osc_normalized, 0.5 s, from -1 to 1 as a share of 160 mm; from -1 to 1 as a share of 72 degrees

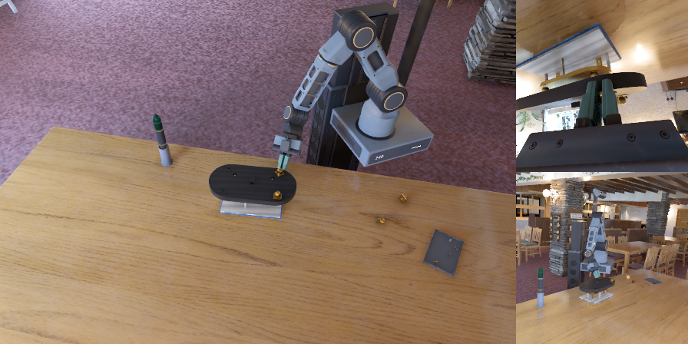R 124 -429 110, 50 -42 -76, 68 73 4, 6. Base. Camera 969 -854 1088, -63 25 -73, 35 94 1

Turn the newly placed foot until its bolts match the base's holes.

[-0.002, 0.004, 0.002, 0.000, 0.000, 0.000, 0.55, 0.000, 0.000, 0.000]
